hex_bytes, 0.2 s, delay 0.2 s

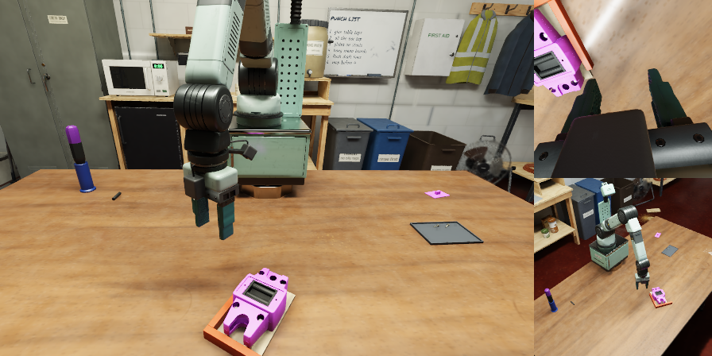R -96 294 431, 1 100 0, -79 1 61, 58. Camera 1187, 1 41 91, 100 -3 0

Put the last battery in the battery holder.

7FFA3D7F87EF8108FA62C
